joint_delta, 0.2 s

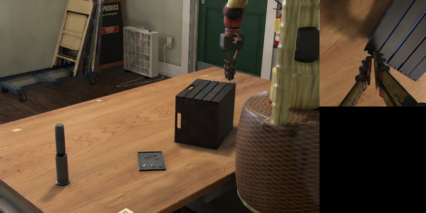R joints 31 12 41 86 0 40 1, 505 -286 234, -1 0 -100, 53 85 -1, 4. Torso joints 315. Base. Camera -644 1264 778, 67 -66 -34, -70 -72 1

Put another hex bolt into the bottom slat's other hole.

R500500501501500498500496
